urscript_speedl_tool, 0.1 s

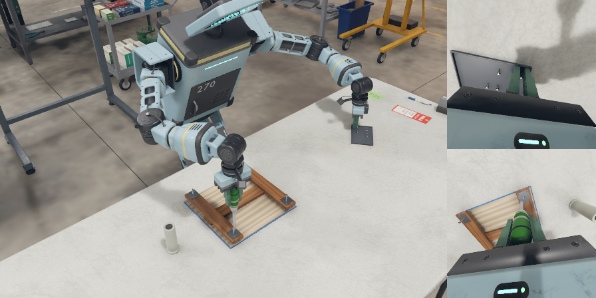R -9 944 977, -1 100 0, -86 -1 -52, 31. L 571 1107 1616, 0 100 0, 26 0 97, 8. Base. Camera 1122, -3 60 80, 100 4 0

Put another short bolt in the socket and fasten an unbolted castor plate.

speedl(in_tool([0.000, 0.000, 0.000, 0.00, 0.00, 0.00]), a=5) # right
rq_move(255) # right
speedl(in_tool([0.000, 0.000, 0.000, 0.00, 0.00, 0.00]), a=5) # left
rq_move(234) # left
set_base([0.000, 0.000, 0.00])
